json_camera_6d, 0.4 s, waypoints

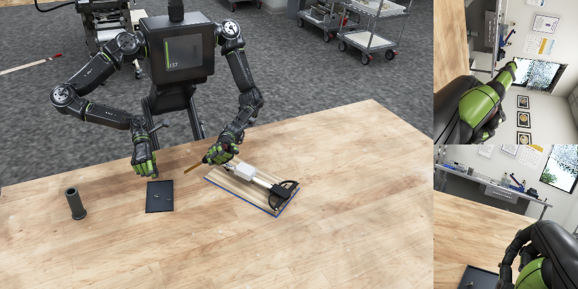R -209 120 1184, 35 93 10, -4 12 -99, 0, tips 18 41 106, 20 54 107, 7 45 63, -10 43 56, -22 42 51. L -17 2 1046, -59 -21 -78, -31 -83 46, 0, tips 67 -94 79, 21 -38 75, 5 -31 66, -11 -30 65, -28 -43 75. Base. Camera 907, 1 -79 -62
{"right": {"position": [-0.209, 0.120, 1.184], "rotation": [0.937, -0.341, -0.082, -0.041, 0.124, -0.991], "gripper": 0.000, "thumb": [0.018, 0.041, 0.106], "index": [0.020, 0.054, 0.107], "middle": [0.007, 0.045, 0.063], "ring": [-0.010, 0.043, 0.056], "little": [-0.022, 0.042, 0.051]}, "left": {"position": [-0.017, 0.002, 1.046], "rotation": [0.743, -0.512, -0.430, -0.306, -0.832, 0.462], "gripper": 0.000, "thumb": [0.067, -0.094, 0.079], "index": [0.021, -0.038, 0.075], "middle": [0.005, -0.031, 0.066], "ring": [-0.011, -0.030, 0.065], "little": [-0.028, -0.043, 0.075]}, "base": [0.000, 0.000, 0.000]}

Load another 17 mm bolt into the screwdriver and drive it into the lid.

{"right": {"position": [-0.201, 0.103, 1.164], "rotation": [0.848, -0.480, -0.227, -0.215, 0.080, -0.973], "gripper": 0.000, "thumb": [0.019, 0.046, 0.103], "index": [0.020, 0.049, 0.104], "middle": [0.007, 0.045, 0.063], "ring": [-0.011, 0.043, 0.056], "little": [-0.021, 0.041, 0.051]}, "left": {"position": [-0.048, 0.023, 1.025], "rotation": [0.880, -0.335, -0.337, -0.185, -0.894, 0.407], "gripper": 0.000, "thumb": [0.064, -0.096, 0.080], "index": [0.021, -0.039, 0.071], "middle": [0.005, -0.034, 0.061], "ring": [-0.011, -0.032, 0.061], "little": [-0.029, -0.043, 0.072]}, "base": [0.000, 0.000, 0.000]}
